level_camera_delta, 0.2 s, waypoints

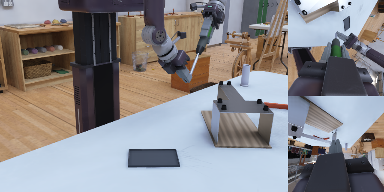R 160 297 1087, 57 74 36, -70 21 68, 2. L 237 164 1196, -34 74 -57, -38 -67 -64, 32. Base. Camera 1231, 0 32 95, 100 -1 0

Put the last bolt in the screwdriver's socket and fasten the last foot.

R500500500500500500498 L499501499500500500490 B500500500
